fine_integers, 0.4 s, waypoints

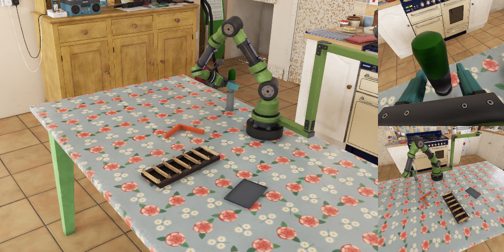R -46 -287 135, -87 24 -42, 26 97 0, 62. Camera 1245 1129 814, -53 -73 -43, -82 58 2
-4565,-28716,13471,-2668,-19950,-1664,6162

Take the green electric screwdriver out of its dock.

-6056,-28395,13471,-2684,-19953,-1656,6162
